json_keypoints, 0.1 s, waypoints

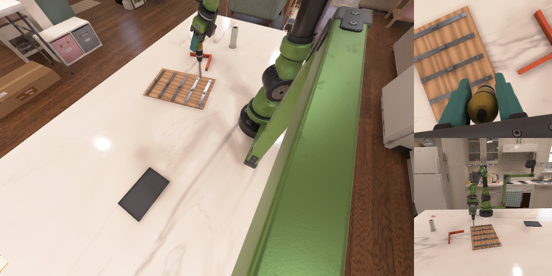R 367 -111 182, 41 -2 -91, -3 -100 1, 35. Camera 12 442 530, 24 -44 -87, -88 -48 0
{"arm": {"points": [318.4, -108.8, 291.2, 368.2, -83.8, 181.5, 366.6, -138.5, 181.9]}}

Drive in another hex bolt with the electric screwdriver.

{"arm": {"points": [317.6, -110.4, 291.2, 367.3, -89.6, 181.7, 366.1, -134.4, 181.7]}}
